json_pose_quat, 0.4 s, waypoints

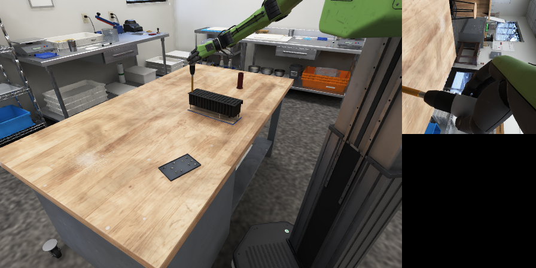R 375 -705 296, 65 -53 -55, 68 73 10, 27, tips 17 24 124, 24 67 126, 6 66 125, -10 43 56. Base. Camera 487 495 606, -11 -84 -54, -99 13 0
{"arm": {"position": [0.375, -0.705, 0.296], "rotation": [0.458, 0.344, 0.809, -0.133], "gripper": 0.027, "thumb": [0.017, 0.024, 0.124], "index": [0.024, 0.067, 0.126], "middle": [0.006, 0.066, 0.125], "ring": [-0.010, 0.043, 0.056]}, "base": [0.000, 0.000, 0.000]}

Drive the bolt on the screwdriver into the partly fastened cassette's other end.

{"arm": {"position": [0.382, -0.707, 0.296], "rotation": [0.482, 0.300, 0.804, -0.179], "gripper": 0.013, "thumb": [0.018, 0.045, 0.118], "index": [0.023, 0.056, 0.123], "middle": [0.006, 0.059, 0.123]}}
